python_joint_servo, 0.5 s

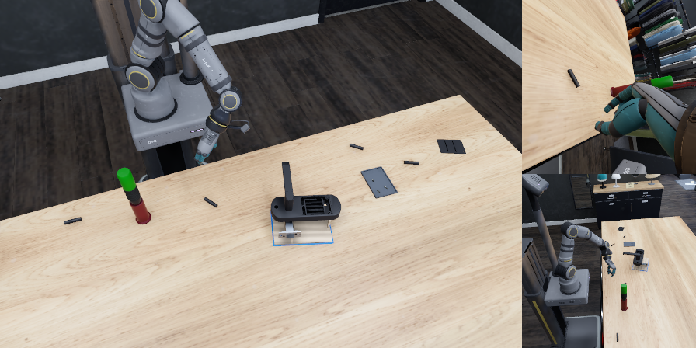R joints -58 16 -21 125 -37 62 105, 345 95 871, -25 -20 -95, 64 -76 -1, 12, tips 13 22 104, 13 56 105, 5 36 63. Torso joints 505. Base. Camera 1144 -12 1789, -58 22 -79, 35 94 0
arm.servo_j([-1.015, 0.280, -0.360, 2.178, -0.637, 1.077, 1.831])
arm.gripper.move(0.012)
arm.move_thumb(0.013, 0.022, 0.104)
arm.move_index(0.013, 0.056, 0.105)
arm.move_middle(0.005, 0.036, 0.063)
torso.move(0.505)
base.move(0.000, 0.000, 0.000)

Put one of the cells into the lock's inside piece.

arm.servo_j([-0.899, 0.524, -0.464, 2.119, -0.616, 0.868, 1.790])
arm.move_index(0.012, 0.057, 0.105)
arm.move_middle(0.005, 0.036, 0.062)
